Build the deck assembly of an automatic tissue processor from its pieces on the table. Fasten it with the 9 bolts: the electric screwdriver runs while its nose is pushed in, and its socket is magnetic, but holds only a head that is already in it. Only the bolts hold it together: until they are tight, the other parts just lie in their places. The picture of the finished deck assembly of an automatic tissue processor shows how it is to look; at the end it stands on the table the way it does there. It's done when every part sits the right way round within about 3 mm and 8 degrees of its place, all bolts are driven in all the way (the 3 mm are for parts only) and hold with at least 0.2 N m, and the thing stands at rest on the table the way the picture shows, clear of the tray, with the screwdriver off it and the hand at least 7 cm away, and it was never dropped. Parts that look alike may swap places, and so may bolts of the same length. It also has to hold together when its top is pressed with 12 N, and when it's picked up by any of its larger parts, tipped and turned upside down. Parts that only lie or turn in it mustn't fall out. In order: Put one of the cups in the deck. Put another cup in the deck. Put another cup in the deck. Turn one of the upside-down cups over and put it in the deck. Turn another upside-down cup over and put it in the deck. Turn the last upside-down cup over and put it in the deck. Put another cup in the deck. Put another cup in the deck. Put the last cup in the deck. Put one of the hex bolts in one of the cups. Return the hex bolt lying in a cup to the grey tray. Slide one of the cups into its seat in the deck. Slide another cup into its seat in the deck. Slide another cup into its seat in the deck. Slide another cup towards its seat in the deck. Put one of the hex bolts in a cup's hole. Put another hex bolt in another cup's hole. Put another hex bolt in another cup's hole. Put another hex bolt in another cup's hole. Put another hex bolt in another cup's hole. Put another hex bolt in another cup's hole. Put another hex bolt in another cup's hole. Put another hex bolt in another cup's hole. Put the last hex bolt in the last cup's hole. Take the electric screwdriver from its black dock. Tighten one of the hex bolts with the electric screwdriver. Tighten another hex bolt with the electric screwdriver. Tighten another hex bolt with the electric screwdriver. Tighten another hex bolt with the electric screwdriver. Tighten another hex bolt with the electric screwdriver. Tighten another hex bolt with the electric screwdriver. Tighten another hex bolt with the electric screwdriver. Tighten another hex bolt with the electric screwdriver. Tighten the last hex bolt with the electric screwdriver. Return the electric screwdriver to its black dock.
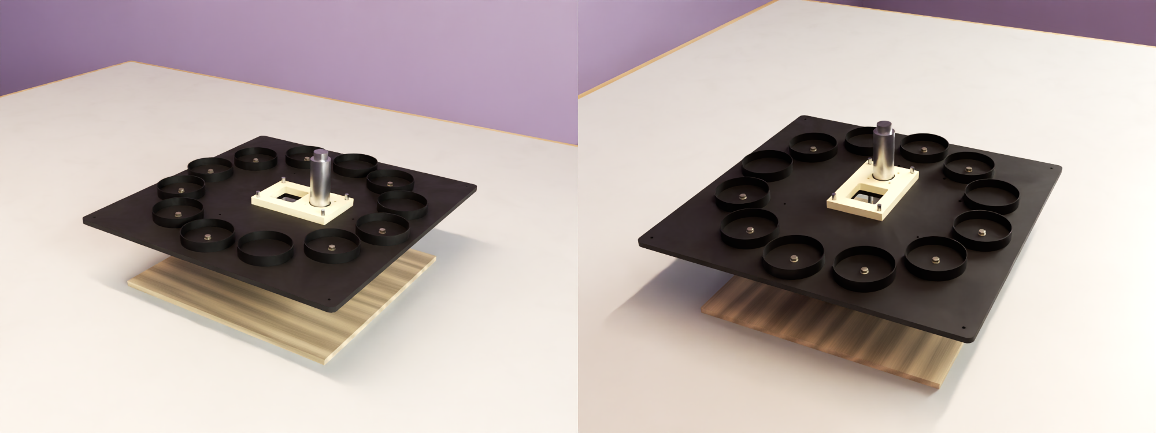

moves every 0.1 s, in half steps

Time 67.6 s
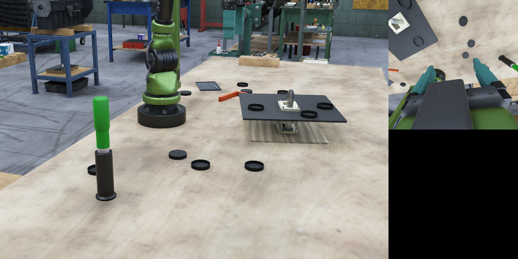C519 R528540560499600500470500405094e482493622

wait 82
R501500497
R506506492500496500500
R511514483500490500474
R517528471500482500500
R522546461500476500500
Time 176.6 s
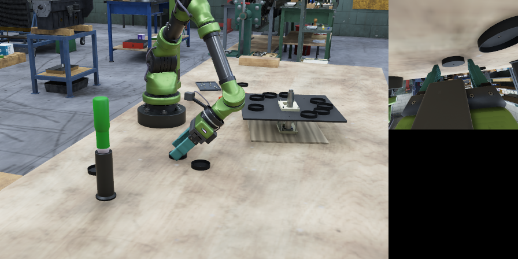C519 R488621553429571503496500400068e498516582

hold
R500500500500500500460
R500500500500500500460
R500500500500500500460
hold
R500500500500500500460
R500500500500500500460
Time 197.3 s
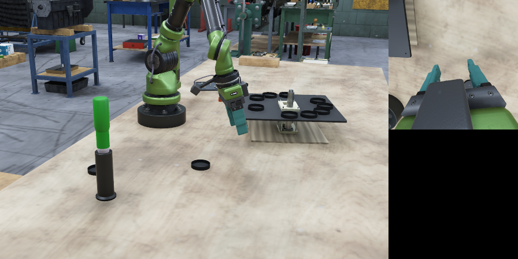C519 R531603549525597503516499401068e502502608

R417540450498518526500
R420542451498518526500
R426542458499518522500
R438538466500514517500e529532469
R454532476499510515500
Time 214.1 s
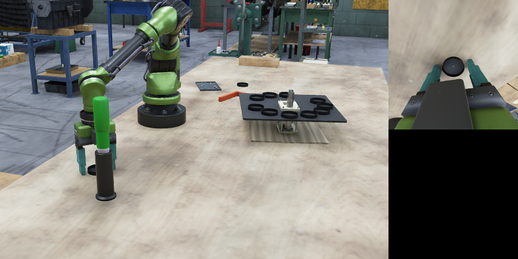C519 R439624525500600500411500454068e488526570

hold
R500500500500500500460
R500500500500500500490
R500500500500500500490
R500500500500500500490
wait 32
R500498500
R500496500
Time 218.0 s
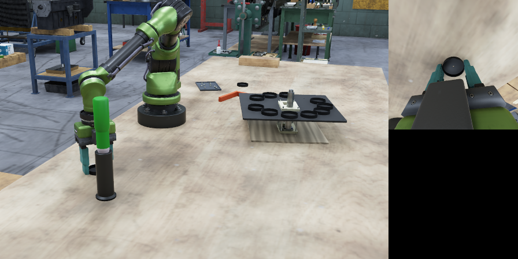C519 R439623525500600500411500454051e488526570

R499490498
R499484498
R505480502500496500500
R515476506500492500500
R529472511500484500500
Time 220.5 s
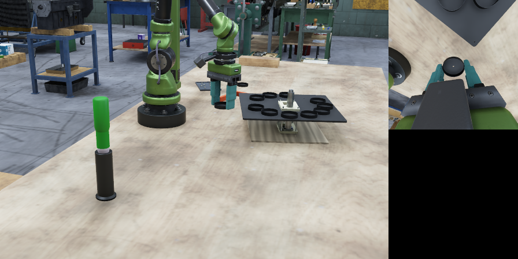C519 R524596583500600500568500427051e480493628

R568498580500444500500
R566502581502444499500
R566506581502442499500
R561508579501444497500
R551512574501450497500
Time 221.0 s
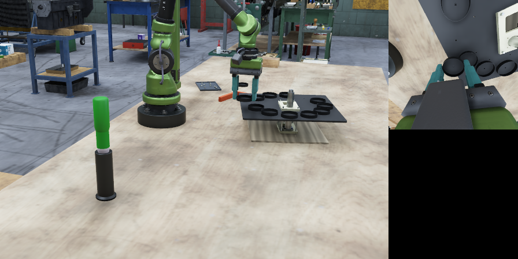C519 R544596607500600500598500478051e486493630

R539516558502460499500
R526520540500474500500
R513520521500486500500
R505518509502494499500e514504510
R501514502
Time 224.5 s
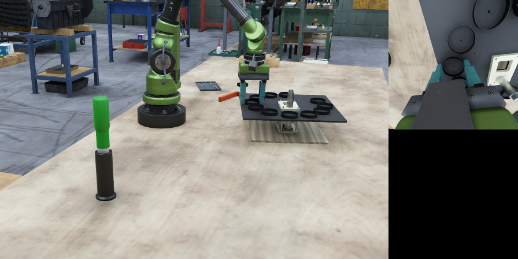C519 R550602616500600500600500501051e493495633

hold
hold
hold
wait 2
R501498502
R501492502
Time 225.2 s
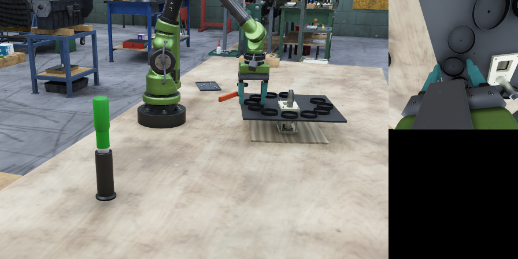C519 R550602617500600501600500501063e493495633

R500486500
R501480502
R503478509497496499500
R505480521497490499505
R510484541496480499500
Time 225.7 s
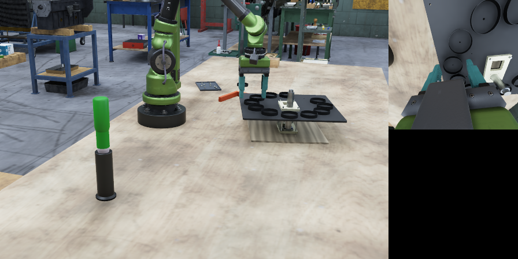C519 R551597619500600499600500505063e489494633

R517490562494472500500
R523496581494464500500
R527500592491460499500
R527502598490458497500
R526504599492458496500
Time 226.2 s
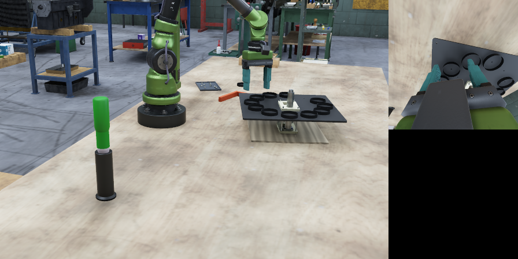C519 R557596641503600492592500538068e492495638

R521506598494458496500
R519508599494458496500
R517510600494460494500
R514512601496460493500
R513510599496460493500
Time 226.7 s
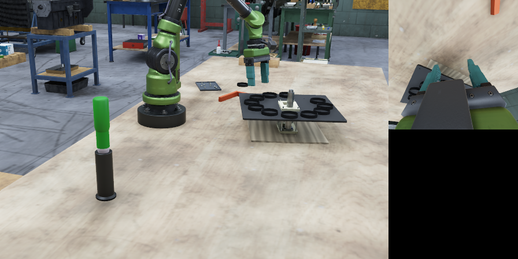C519 R562598666510599488573500568068e498498647

R513508599496462493500
R512510602496462493500e527520535
R510514602496462493500
R505514602497462492500e533524529
R502514603499462492500e534526524
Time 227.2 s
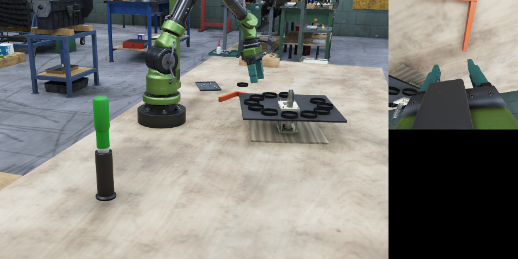C519 R565602697522597490540501592068e506504657

R503512601499464492500e533528529
R501512601499464492500e532532531
R498514598499464492500e532534531
R497514596501462491500e530538532
R495516597501462491500e530540532
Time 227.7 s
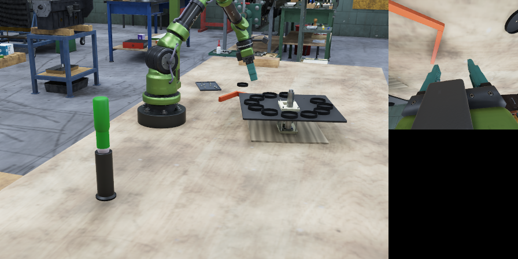C519 R565605725531595498505500600068e515513666

R493518597501464491500e529546535
R493520597501464491500e526550538
R491520598502464493500e526556538
R489520597504464492500e527562535
R488520593504466492500e524564534
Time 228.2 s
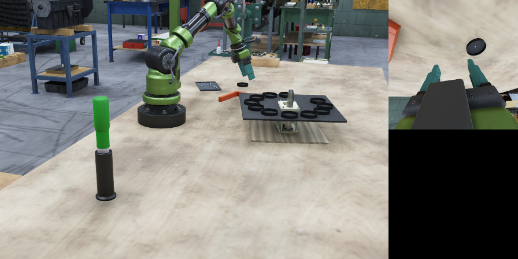C519 R563611752537592511471500596068e523528676

R489520580504470492500
R490520563502476495500e509548526
R492516539503486497500
R498512518501494497500e510520503
hold
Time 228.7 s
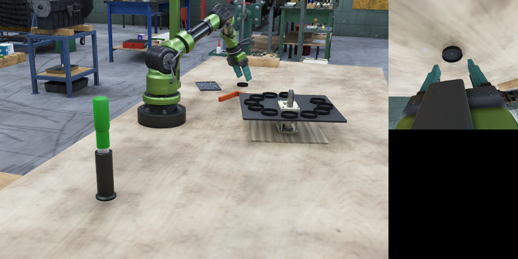C519 R560616767538591519454500589068e525540683

hold
R500502500
hold
hold
hold
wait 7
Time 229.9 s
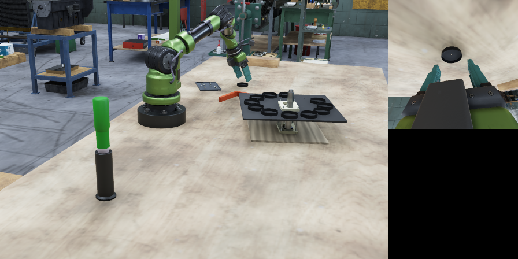C519 R561616767538591519454500589068e526540683

R500508500
R500518500
R499522498
R499520498
R500516500
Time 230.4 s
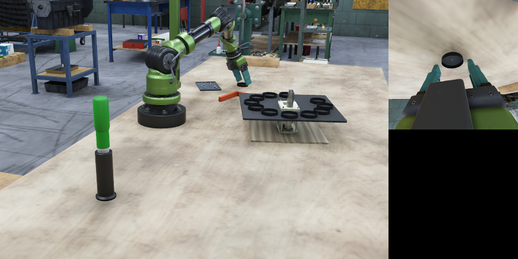C519 R561621767538591519454500589068e526542683

R500510500
R500506500
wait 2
R500500500500500500460
R500500500500500500460
R500500500500500500460
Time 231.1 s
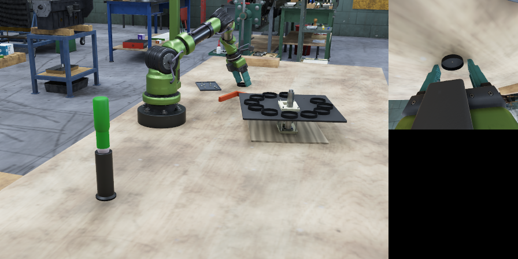C519 R560622767538591519454500589067e526543684

hold
R502500499500500500460
R502500499500500500490
R500500500500500500490
R500500500500500500490
hold
R500500500
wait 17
R500498500
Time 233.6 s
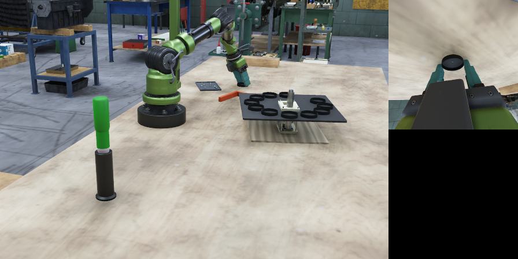C519 R561622767538591519454500589051e526543684

R498496501
R498492501
R500486500
R504480494
R509474484500504500500
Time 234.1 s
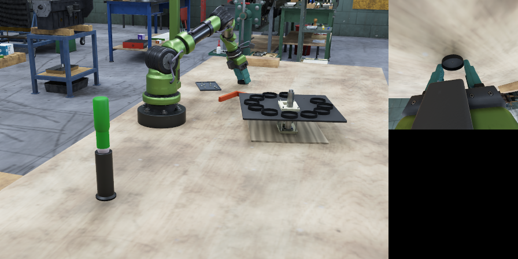C519 R561618766538591519454501589051e526541683

R515470470501510502500
R523468450501516502500
R534464431500522500500
R540462419500526500500
R542464412500528500500e510458444
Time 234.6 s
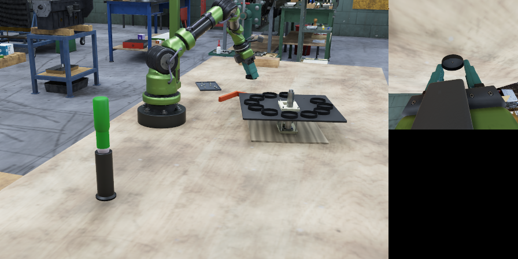C519 R568609751540590514469499595051e528530672

R542466407498528501500
R540466406498530501500
R535468405498530501500
R533472404500530500500
R532476402500530500500
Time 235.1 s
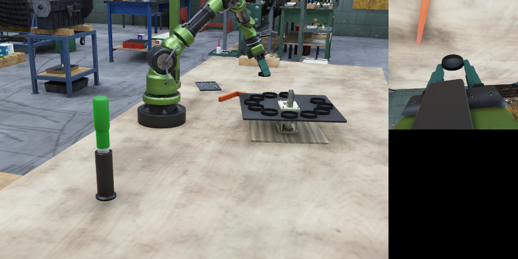C519 R579600725542591502497499600051e528519657

R532478402498530501500
R534480402498530501500e494478451
R533484400500530500500
R531486399500530500500
R529488399498530501500
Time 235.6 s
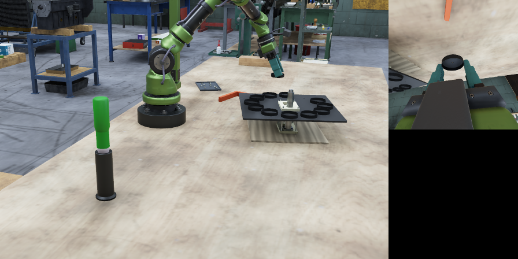C519 R588595694541591489528499596051e525512643

R529490399498530501500
R528492397500532500500
R524492397500532500500
R522494397498530501500
R521498395498530501500
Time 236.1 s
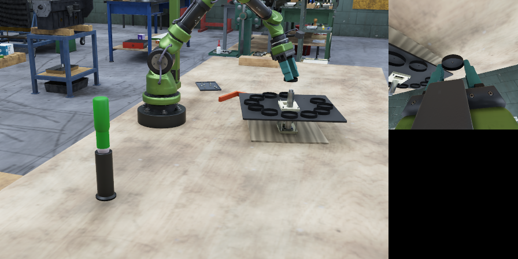C519 R594593668536591478553500585051e521508634

R517504397500532500500e498500465
R518508399500532500500
R516510404500530500500
R514512411500528500500
R511514427498522501500
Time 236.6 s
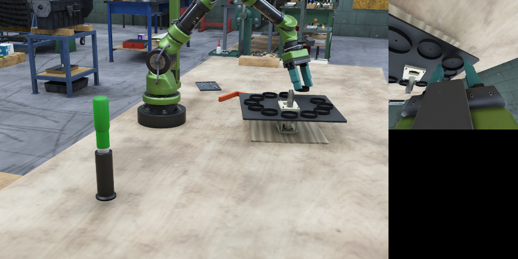C519 R599595641528591469575500566051e521509625

R506518449498516501500
R502520470500510500500
R502520487
R501516497
R501510502
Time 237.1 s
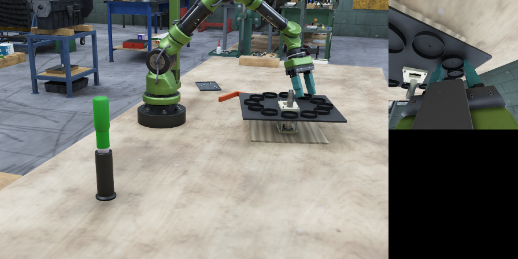C519 R600600634525591466580500560051e524511623

hold
R498502501
hold
R500502500
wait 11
R498502501
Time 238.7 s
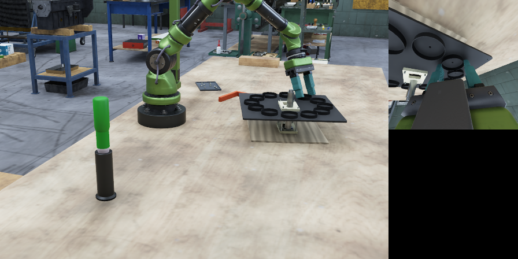C519 R600601634525591466580500560051e524511623

R496502501
R494502502
R494502502
R494500502
R494500502
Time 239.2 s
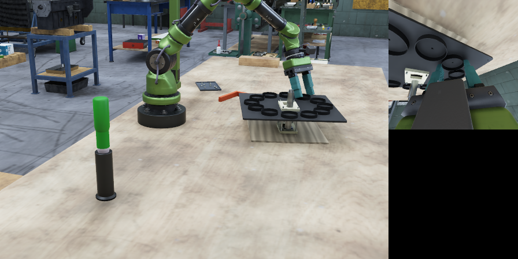C519 R598601634525591466580500560051e523510624

hold
R498500501
hold
R501500502
hold
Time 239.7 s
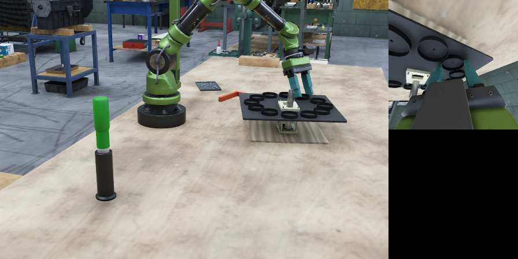C519 R598601634525591466580500560051e523510624

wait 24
R500500500500500500514
R500500500500500500512
hold
hold
hold
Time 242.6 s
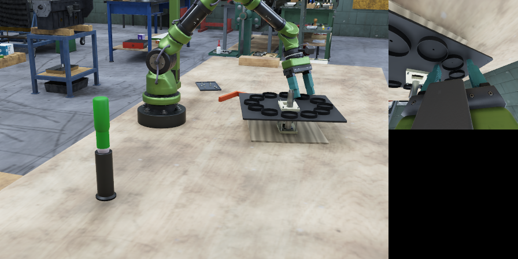C519 R598601634525591466580500560063e523510624

hold
hold
R500498500
R500494500
R500486500
R498480501
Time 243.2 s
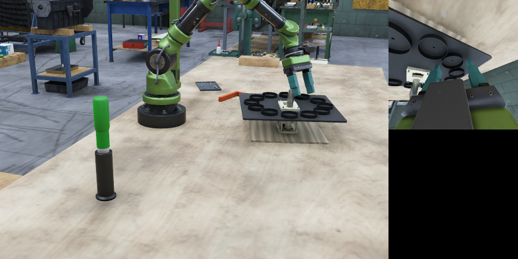C519 R598598634525591466580500560063e522509624

R494478508500502500500
R492476520502502499461
R483482537503504503500
R473492556506506504500
R463500576508508506500
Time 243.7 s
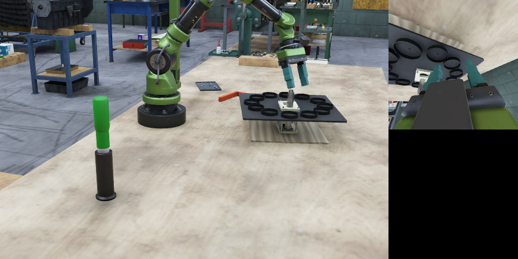C519 R593594645522592468582500557052e520507627

R456504587508510506500
R451506593508512506500
R448506594509512508500e508506525
R449508592511510507500
R450508589510510505500
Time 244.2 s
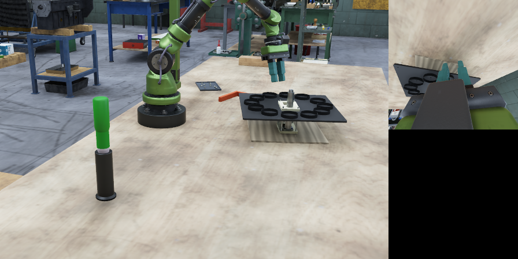C519 R579596670514596475588500548024e521508634

R446512588510510505500
R443514587510512505500
R442516583510512505500
R439514582510510505500
R437514581510510505500
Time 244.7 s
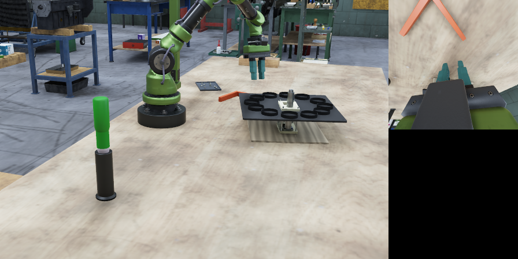C519 R563600694508598482592500538024e522510643

R439514580510510505500
R439516580510510505500
R439518580510510503500
R438520578511510502500e507518533
R436518579512510504500
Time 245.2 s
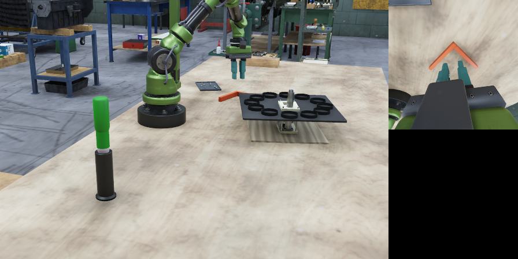C519 R548604714504599490596500530024e523513653

R433520576512510504500
R430526573511510502500
R429528571510510503500
R430526568510510503500
R431528564511510502500
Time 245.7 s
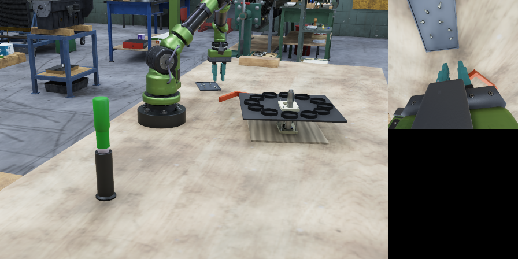C519 R527612736500600501598500519024e522518665

R434532561511510502500
R445532550509508501500
R460528537506506500500
R477524520504504501500
R490518508
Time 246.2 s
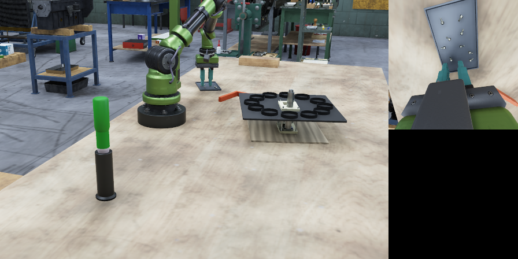C519 R516619746500600507599500513024e520523674

R497510503
hold
R500500500
hold
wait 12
R500500500500498500491
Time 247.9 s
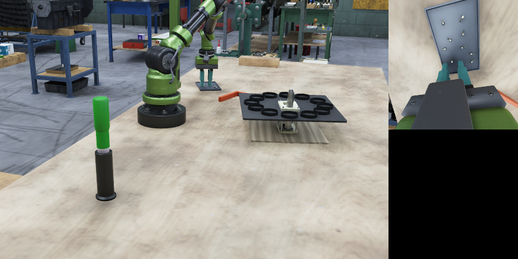C519 R515620746499600507599500513024e520524675

R500504500500490500500
R502508499500482500500
R501508497500484500500e512510498
R499508498
R500510500
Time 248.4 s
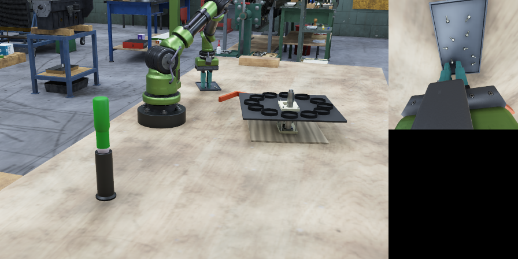C519 R515622746499600507597500523015e522525675

R500508500
R500504500
R500502500
R500502500500500500485
hold
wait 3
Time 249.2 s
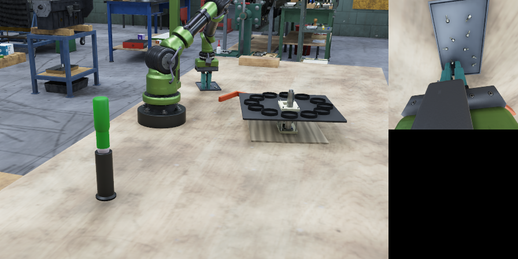C519 R515623746499600507597500523006e522526675

hold
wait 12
R500500500
R500496500
R500490500
R500484500
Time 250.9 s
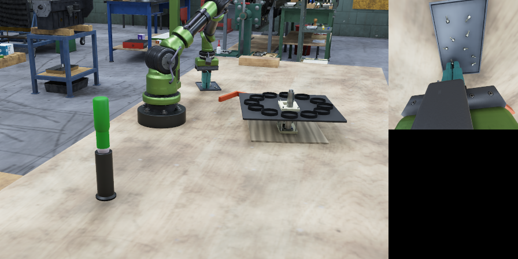C519 R515622746499600507597500523006e522525675

R505480496498502501500
R513474489496502499500
R526470476493504498500
R540470461489508498500
R553470446484512497500
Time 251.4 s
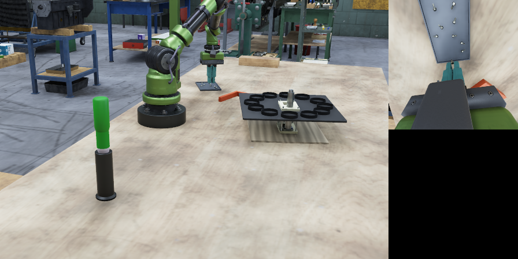C519 R521615741500600501598500520006e521521671

R563468436482512498500
R565470431480514498500
R565472429480514496500
R565472429480514496500
R566472429480514498500
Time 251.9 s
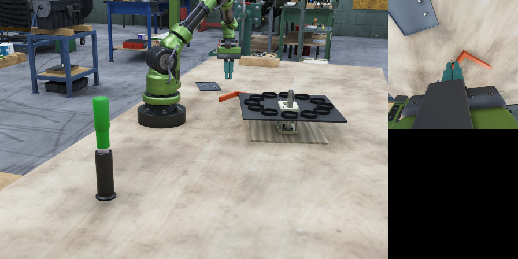C519 R540606720501598482600500505006e521516663

R563476425479514501500
R562478422479512501500e509498478
R562478422478512499500
R562480422479514501500
R559482420479514501500
